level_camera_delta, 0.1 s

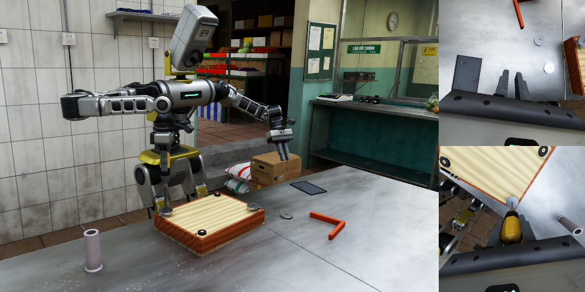R -173 355 1103, 1 100 0, -1 0 -100, 31. L 290 413 1434, 21 87 -45, -91 0 -41, 15. Base. Camera 587, 0 25 97, 100 -2 0

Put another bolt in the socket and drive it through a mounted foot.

R500500499501500500469 L500500500 B500500500
